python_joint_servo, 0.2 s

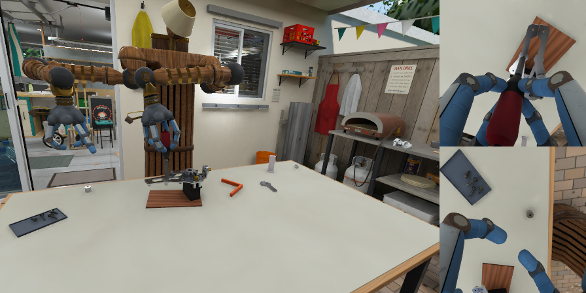R joints 85 93 -94 120 91 -85 -100, 522 -483 239, 0 0 -100, -71 71 0, 32, tips 0 -25 163, 146 0 157, 0 26 163, -146 0 158. L joints 3 98 -98 87 88 -97 148, 657 -107 273, 14 26 -95, -41 -86 -30, 32, tips 0 25 177, 25 -1 177, -1 -26 176, -24 1 176. Torso joints 319. Base. Camera 1548 -196 540, -90 33 -27, 33 94 7
right.servo_j([1.488, 1.620, -1.636, 2.100, 1.580, -1.490, -1.750])
right.gripper.move(0.032)
right.move_thumb(0.000, -0.025, 0.163)
right.move_index(0.146, 0.000, 0.157)
right.move_middle(0.000, 0.026, 0.163)
right.move_ring(-0.146, 0.000, 0.158)
left.servo_j([0.055, 1.707, -1.708, 1.527, 1.539, -1.689, 2.580])
left.gripper.move(0.032)
left.move_thumb(0.000, 0.025, 0.177)
left.move_index(0.025, -0.001, 0.177)
left.move_middle(-0.001, -0.026, 0.176)
left.move_ring(-0.024, 0.001, 0.176)
torso.move(0.319)
base.move(0.000, 0.000, 0.000)

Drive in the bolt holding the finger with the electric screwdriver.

right.servo_j([1.490, 1.621, -1.633, 2.102, 1.582, -1.491, -1.749])
right.move_ring(-0.146, 0.000, 0.157)
left.servo_j([0.061, 1.715, -1.709, 1.533, 1.550, -1.686, 2.581])
left.gripper.move(0.017)
left.move_thumb(0.000, 0.004, 0.165)
left.move_index(-0.006, 0.000, 0.157)
left.move_middle(0.000, 0.006, 0.157)
left.move_ring(0.007, 0.000, 0.157)
torso.move(0.318)
